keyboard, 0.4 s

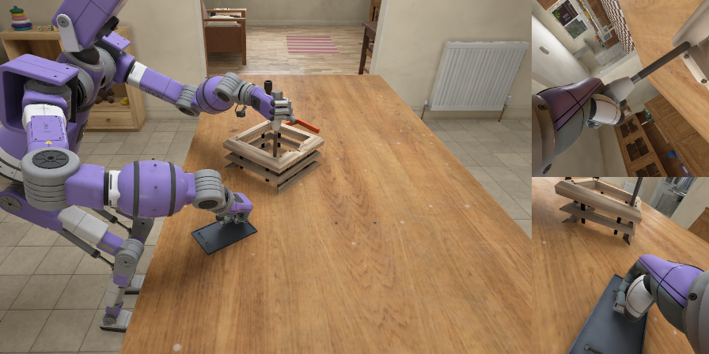R -93 626 714, -20 97 16, 76 5 64, 0, tips 18 39 107, 19 52 108, 7 43 69, -10 41 62. L 93 385 907, 100 8 6, -6 -3 100, 0, tips 35 -64 103, 20 -37 68, 5 -36 68, -9 -33 63. Base. Camera 638, 0 56 83, 100 -1 0

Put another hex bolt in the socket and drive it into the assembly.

L> a1 r9 w2 q1
